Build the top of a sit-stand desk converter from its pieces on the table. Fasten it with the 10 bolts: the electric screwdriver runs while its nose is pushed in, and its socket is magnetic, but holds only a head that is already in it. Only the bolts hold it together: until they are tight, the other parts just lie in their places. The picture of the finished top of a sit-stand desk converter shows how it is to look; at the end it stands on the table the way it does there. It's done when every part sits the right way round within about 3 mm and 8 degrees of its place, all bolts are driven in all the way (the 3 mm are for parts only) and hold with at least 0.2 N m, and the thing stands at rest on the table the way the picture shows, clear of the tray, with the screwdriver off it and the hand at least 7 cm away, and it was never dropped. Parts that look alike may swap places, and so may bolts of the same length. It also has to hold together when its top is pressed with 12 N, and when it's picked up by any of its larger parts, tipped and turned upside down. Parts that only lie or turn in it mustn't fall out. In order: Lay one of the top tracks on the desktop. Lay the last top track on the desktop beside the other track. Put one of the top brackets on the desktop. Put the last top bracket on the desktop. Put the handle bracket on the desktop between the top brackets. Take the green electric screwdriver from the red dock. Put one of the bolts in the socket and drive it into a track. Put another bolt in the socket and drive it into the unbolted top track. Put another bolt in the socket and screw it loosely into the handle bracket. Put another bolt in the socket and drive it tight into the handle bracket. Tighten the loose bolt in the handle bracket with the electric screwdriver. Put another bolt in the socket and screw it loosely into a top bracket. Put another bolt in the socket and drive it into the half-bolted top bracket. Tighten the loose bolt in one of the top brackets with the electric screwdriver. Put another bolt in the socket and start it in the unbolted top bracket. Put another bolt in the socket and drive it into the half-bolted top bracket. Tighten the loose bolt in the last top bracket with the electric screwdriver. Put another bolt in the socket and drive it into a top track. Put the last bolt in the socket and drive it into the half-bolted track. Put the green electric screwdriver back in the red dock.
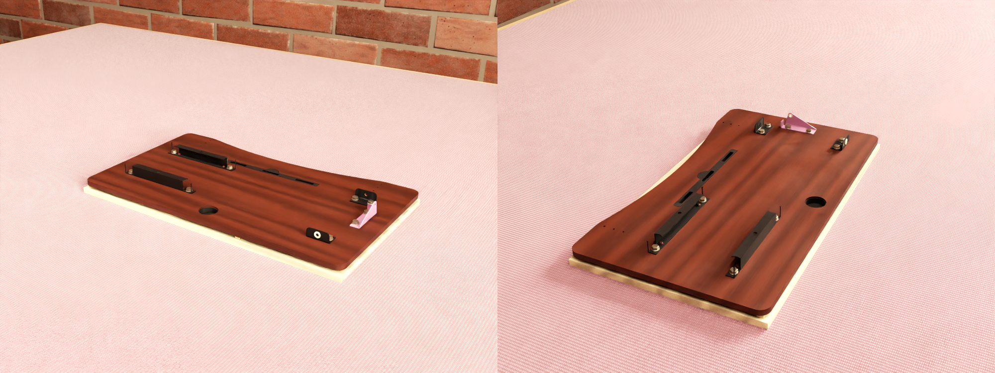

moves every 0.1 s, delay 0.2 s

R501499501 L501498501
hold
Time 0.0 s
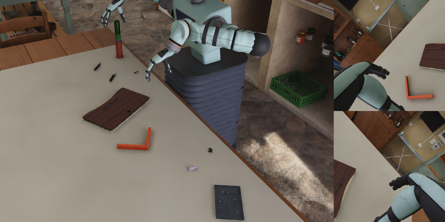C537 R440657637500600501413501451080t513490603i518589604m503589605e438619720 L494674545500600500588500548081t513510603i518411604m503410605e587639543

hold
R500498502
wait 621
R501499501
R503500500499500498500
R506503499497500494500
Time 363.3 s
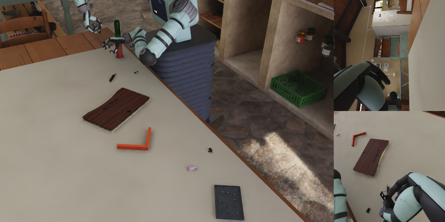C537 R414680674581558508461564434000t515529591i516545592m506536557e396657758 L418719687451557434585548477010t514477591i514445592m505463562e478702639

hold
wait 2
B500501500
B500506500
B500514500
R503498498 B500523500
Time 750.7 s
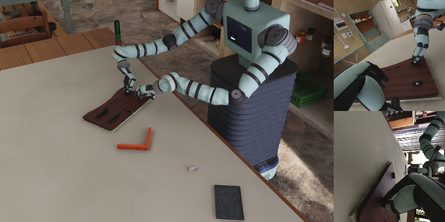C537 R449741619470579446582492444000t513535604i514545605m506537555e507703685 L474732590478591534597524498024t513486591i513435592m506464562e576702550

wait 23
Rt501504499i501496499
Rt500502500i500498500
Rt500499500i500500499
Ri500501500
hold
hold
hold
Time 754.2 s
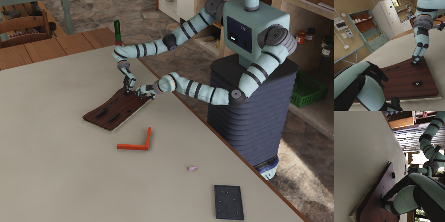C537 R449741619470579446582492444000t512533604i513547606m506537555e507703685 L474732590478591534597524498024t513486591i513435592m506464562e576702550

R502486500m500501503
R502484500m500501503
R502483500t500499501m500499505
R501486501
R501489501
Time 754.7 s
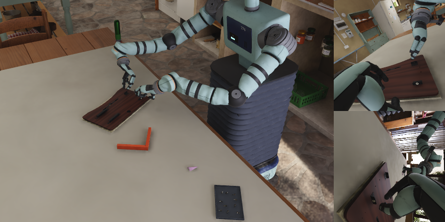C537 R449735619470579446582493444004t512528604i513552605m506538558e506703686 L474732590478591534597524498024t513486591i513435592m506464562e576702550

Rt501499500
Rm500500501
hold
hold
hold
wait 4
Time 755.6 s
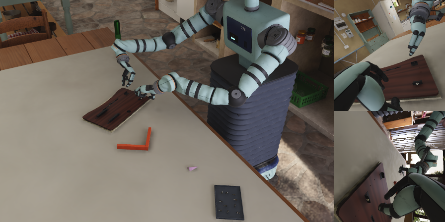C537 R449732619470579446582493444005t513527605i513552605m506536562e506702687 L474732590478591534597524498024t513486591i513435592m506464562e576702550

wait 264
R502497501500502499500 L503498497500499500500t501495500i501505500
R504495503500505497500 L505497493500496499500
R507493506500510493500 L509496486500492497500t500496500i500505500
R510490510500515488500 L515496477501488494500i500503500
R512487515500520485500 L519496469501484492500t500499500
R514485517501525482500 L520495464500480492500t500498500
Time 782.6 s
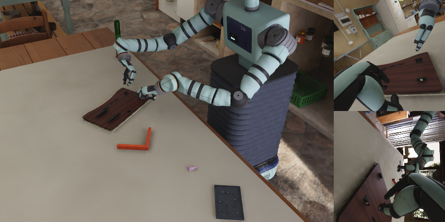C537 R451730621471581450574486435005t513527605i513552605m506536562e507704690 L477731586479592533598520507017t514482591i514441592m506464562e578703549

R515485518501528481500 L522496461500479491500t500500499i500503499
R516485519501528482500 L522496460500479491500t500497499i501505498m500500499
R516484519501529483500e516507527 L523497460499478491500t500494498i501507497m500500497
R515484518502530484500 L523498459499477491500t501499500i500498500m500500501
R515485518503530485500 L524499458499477491500t500501501
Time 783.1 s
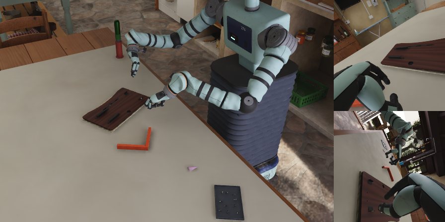C537 R458723632478591466526471408005t513527605i513552605m506536562e515711706 L488730565482595526590505543012t514479590i515445591m506464561e586705542

R516486518504530485500e508499522 L523499458499477492500
R516485518504531487500 L523499458498477492500
R515485518505531488500 L524499458498476492500
R516485518506531489500e498488515 L524498458498476493500
R516485518506532490500 L524499458498476493500
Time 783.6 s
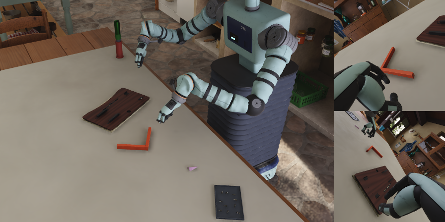C537 R467716643488598483463480410005t513527605i513552605m506536562e521711721 L500730541487598518563494578013t514479591i514442591m506464562e592705538

R514485517506531492500 L524499458497476493500
R512488515507527493500 L523499459497477494500
R510490512506521495500e487483502 L522499460497477495500
R507492508504514496500 L523499460497477495500
R504495504502508497500 L523499460497477495500e497494496
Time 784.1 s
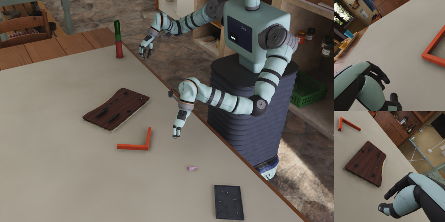C537 R474709653498600499418497443005t513527605i513552605m506536562e518702728 L513730518492599510522492597013t514479591i514442591m506464563e595704536

L522500461496477495500
L521502463496478496500
L519505466496480497500
L516508473497484498500
L511511483498489498500
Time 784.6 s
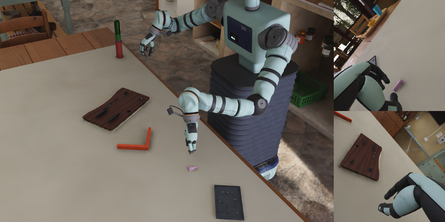C537 R476708654501600501413501452005t513527605i513552605m506536562e515698729 L525732496498600503479497598013t514479591i514442591m506464563e594702534

L507510491499494499500
L504508497499498500500
L502505500
hold
hold
